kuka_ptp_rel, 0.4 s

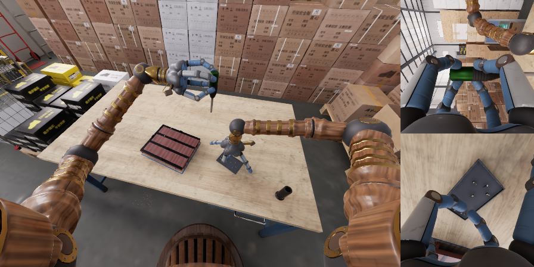R joints 47 79 -115 112 69 -72 -66, 575 -179 44, 0 0 -100, -74 67 -1, 10, tips 0 -15 162, 145 0 158, 0 14 163, -146 0 158. L joints 41 56 -61 103 128 -61 -8, 634 -48 527, -18 -98 -1, -70 14 -70, 41, tips 0 32 177, 31 1 177, -1 -29 177, -29 -1 177. Torso joints 353. Base. Head 0 50. Camera 115 0 833, 64 0 -77, 0 -100 0

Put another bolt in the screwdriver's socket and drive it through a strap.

R: PTP_REL {A1 0.15, A2 -0.26, A3 -0.32, A4 -0.11, A5 -0.36, A6 0.20, A7 -0.07}
R: GRIP(9.6)
L: GRIP(26.2)
